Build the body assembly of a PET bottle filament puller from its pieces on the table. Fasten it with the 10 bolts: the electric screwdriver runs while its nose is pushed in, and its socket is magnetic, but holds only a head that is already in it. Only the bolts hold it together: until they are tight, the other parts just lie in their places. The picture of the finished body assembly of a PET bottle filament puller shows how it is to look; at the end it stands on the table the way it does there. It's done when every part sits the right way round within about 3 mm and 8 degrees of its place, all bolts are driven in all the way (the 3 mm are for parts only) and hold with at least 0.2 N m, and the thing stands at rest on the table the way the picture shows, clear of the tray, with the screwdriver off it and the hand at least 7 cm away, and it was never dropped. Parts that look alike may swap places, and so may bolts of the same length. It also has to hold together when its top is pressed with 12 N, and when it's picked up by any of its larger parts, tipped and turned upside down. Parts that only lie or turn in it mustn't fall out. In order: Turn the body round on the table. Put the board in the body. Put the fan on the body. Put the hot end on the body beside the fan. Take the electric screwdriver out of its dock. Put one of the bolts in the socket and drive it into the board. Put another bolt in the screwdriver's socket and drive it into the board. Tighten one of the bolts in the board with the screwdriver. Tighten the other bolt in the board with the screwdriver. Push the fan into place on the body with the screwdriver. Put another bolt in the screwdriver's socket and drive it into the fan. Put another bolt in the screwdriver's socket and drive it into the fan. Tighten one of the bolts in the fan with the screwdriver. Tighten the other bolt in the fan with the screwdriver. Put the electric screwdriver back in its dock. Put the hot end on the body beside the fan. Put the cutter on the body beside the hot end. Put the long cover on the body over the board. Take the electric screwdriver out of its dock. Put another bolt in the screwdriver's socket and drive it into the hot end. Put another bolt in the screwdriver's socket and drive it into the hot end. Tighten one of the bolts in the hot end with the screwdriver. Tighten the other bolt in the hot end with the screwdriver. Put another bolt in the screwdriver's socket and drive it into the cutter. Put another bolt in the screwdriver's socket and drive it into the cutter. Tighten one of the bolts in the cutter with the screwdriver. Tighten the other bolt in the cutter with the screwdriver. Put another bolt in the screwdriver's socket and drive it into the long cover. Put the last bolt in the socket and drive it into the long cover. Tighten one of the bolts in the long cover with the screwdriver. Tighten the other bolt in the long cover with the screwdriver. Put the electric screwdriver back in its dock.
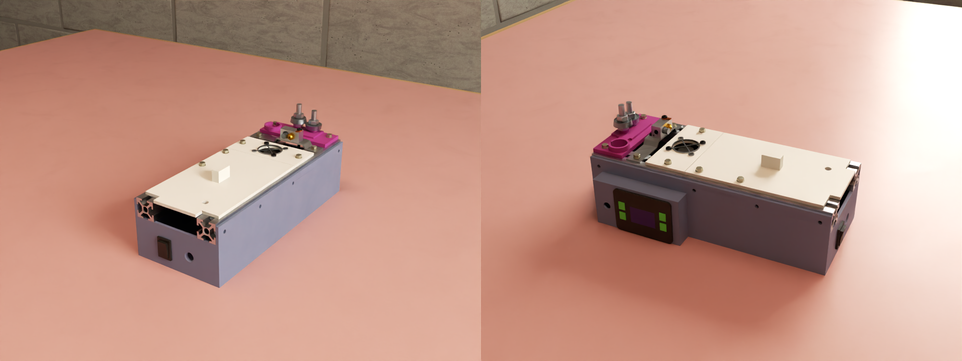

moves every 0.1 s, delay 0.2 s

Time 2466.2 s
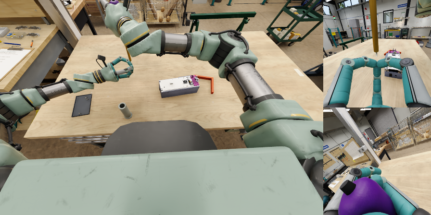C561 R450544375446501584539589524011t500502636i486492557m519488585e551554328 L462594360589499545540455420001t500508632i508495632m492496632e370573279

hold
hold
hold
hold
hold
hold
hold
hold
hold
hold
Rt500502499
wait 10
Rt500501499
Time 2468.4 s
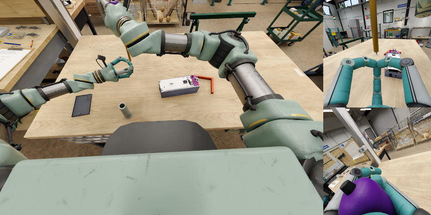C561 R450544375446501584539589524011t500503636i486492557m519488585e551554328 L462594360589499545540455420001t500508632i508495632m492496632e370573279

hold
hold
Rt500502499
hold
hold
hold
Rt500503499
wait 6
R503498499
R511498500
R521497501
